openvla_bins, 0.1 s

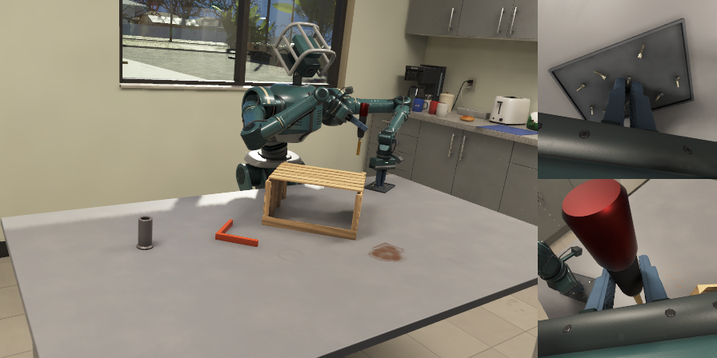R 366 -201 1850, 82 57 8, -10 27 -96, 29. L 494 23 2136, -8 96 28, -90 5 -42, 8. Base. Camera 589, 8 -96 -28

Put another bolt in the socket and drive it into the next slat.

128 128 128 128 128 128 0 128 128 128 128 128 128 21 128 128 128
